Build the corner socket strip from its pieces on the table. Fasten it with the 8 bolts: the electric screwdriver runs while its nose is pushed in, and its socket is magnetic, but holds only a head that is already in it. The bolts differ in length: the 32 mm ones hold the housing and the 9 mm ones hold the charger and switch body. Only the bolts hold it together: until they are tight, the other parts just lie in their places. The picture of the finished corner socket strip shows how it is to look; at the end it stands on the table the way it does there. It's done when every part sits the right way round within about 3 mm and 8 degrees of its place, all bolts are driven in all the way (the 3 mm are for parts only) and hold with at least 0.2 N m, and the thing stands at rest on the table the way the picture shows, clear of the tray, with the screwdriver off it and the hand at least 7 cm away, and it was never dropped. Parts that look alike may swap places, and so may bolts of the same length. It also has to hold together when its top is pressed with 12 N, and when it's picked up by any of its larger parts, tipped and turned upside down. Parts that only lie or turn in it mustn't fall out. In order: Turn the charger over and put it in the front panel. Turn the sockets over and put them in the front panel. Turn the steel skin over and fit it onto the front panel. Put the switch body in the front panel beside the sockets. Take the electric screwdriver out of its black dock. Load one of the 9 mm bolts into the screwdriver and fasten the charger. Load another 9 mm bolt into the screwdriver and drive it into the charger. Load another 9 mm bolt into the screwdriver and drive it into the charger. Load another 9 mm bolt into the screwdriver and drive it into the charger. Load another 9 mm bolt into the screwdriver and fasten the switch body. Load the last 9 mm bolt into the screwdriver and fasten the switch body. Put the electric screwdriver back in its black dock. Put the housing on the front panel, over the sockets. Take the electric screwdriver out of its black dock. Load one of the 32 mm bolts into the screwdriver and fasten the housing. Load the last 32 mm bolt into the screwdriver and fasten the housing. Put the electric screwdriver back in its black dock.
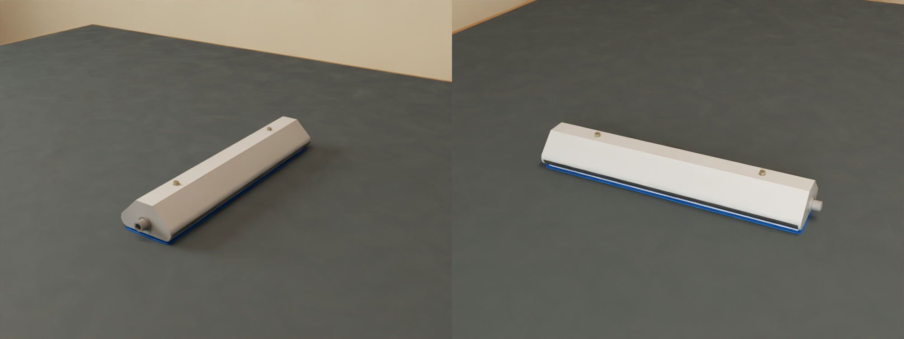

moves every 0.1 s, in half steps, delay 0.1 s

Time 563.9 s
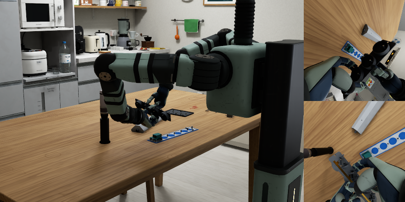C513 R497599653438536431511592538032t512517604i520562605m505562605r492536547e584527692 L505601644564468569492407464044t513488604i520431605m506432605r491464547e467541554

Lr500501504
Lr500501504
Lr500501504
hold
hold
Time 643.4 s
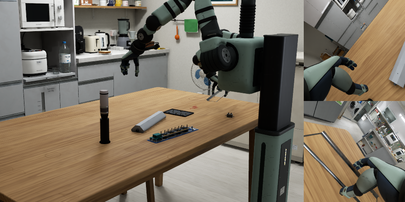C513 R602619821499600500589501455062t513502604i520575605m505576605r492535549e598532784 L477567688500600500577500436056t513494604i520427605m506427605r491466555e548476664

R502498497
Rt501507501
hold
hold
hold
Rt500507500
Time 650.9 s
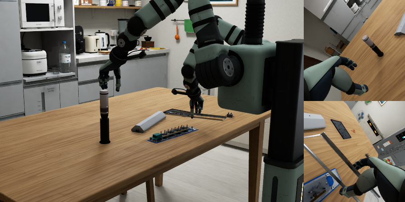C513 R554620707501600499546500589062t513502605i520576606m505576605r492535549e568512678 L463567604501600500577500436056t513494604i520427605m506427605r491466555e534476580

R474500474500462500500
R474500474500462500500t500507500
R474500474500464500500
R473502475500464500500
R472502477500462500500
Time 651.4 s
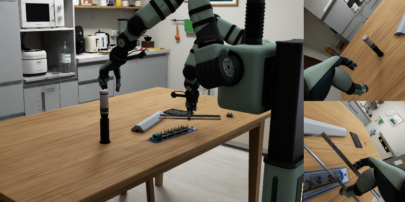C513 R546621700502600499510500599062t513502604i520576606m505576605r492535549e566511673 L463567604501600500577500436056t513494604i520427605m506427605r491466555e534476580

R474502476500462500500
R474504476499464502500
R474506476499464502500
R473506478500464500500
R472506477500462500500
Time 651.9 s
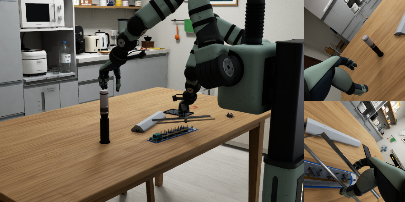C513 R538622694502600500476501597062t513502604i520576606m505576605r492535549e564510670 L463567604501600500577500436056t513494604i520427605m506427605r491466555e534476580

R473508475500462500500
R477512476500464500500
R479514477500464500500
R478514478500464500500
R481514480500466500500
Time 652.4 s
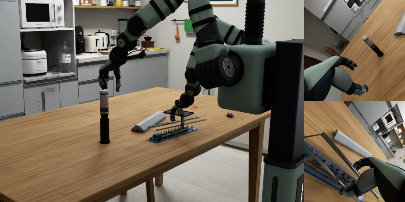C513 R531625688503600501445501583062t513502604i520576606m505576605r492535549e563511669 L463567604501600500577500436056t513494604i520427605m506427605r491466555e534476580

R485516485500474500500
R490518490500482500500
R495514493499490502500
R499506497
hold
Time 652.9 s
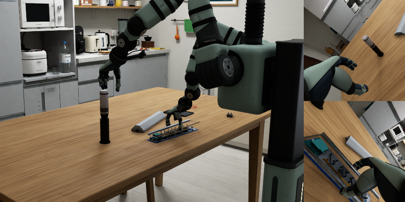C513 R528629685503600502430501572062t513502604i520576606m505576605r492535549e562515671 L463567604501600500577500436056t513494604i520427605m506427605r491466555e534476580

hold
hold
hold
hold
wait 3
Ri500496500
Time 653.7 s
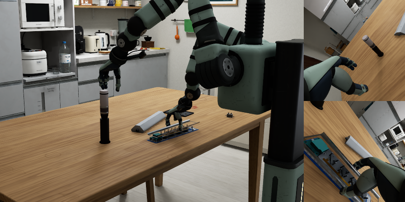C513 R528630685502600501430501572062t513502604i520576606m505576605r492535549e562515671 L463567604501600500577500436056t513494604i520427605m506427605r491466555e534476580

hold
hold
hold
hold
hold
hold
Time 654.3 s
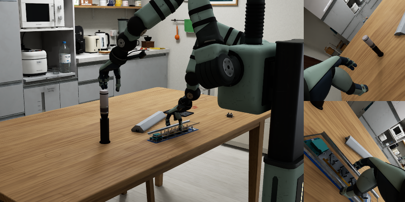C513 R528630685502600501430501572061t513502604i520575605m505576605r492535549e562515671 L463567604501600500577500436056t513494604i520427605m506427605r491466555e534476580

hold
hold
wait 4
R500502500
R499508502499500502500
R499510502498500503500
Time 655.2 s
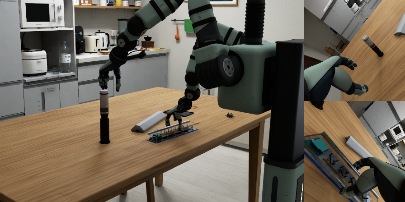C513 R527630685502600501430501572061t513502604i520575605m505576605r492535549e562515671 L463567604501600500577500436056t513494604i520427605m506427605r491466555e534476580

R502510501498500503500
R501508498
R501504498
hold
hold
hold
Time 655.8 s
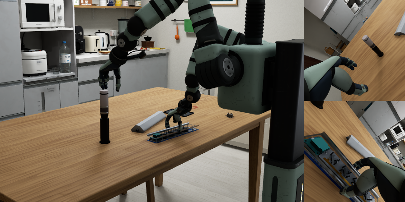C513 R527632685500600500430500572061t513502604i520575605m505576605r492535549e562517672 L463567604501600500577500436056t513494604i520427605m506427605r491466555e534476580

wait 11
R503502499
R503506499
R500508500
R500508500
R501508498
